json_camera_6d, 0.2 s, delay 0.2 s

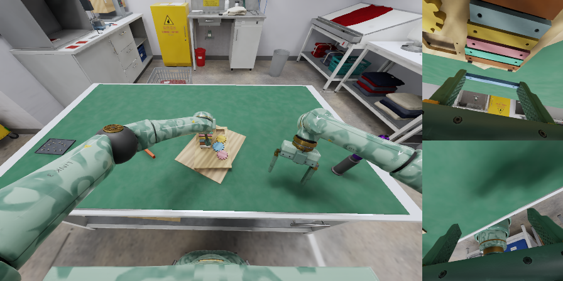R 283 128 528, -19 88 43, 90 33 -28, 107. L -37 -83 745, -2 -8 100, -100 1 -2, 82. Base. Head 0 50. Camera 579, 0 -65 -76
{"right": {"position": [0.283, 0.128, 0.528], "rotation": [0.389, -0.332, 0.859, 0.901, 0.332, -0.280], "gripper": 0.107}, "left": {"position": [-0.037, -0.083, 0.745], "rotation": [0.009, 0.997, 0.082, -1.000, 0.010, -0.019], "gripper": 0.082}, "base": [0.000, 0.000, 0.000], "head": [0.001, 0.867]}

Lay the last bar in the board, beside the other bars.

{"right": {"position": [0.283, 0.128, 0.527], "rotation": [0.389, -0.332, 0.859, 0.901, 0.331, -0.281], "gripper": 0.107}, "left": {"position": [-0.036, -0.079, 0.749], "rotation": [0.010, 0.996, 0.085, -1.000, 0.012, -0.013], "gripper": 0.072}, "base": [0.000, 0.000, 0.000], "head": [0.001, 0.867]}
